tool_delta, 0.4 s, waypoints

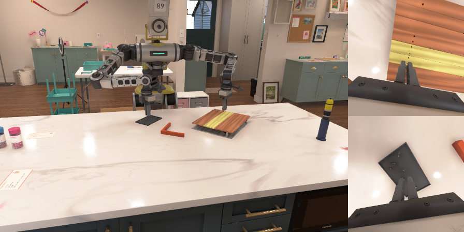R -150 512 1450, 3 100 2, 62 -1 -79, 9. L 327 485 1506, 0 100 -1, -55 -1 -84, 6. Base. Camera 559, 1 34 94, 100 -2 0

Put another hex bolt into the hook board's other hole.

R496497513500496500501 L500500500500500500494 B500500500
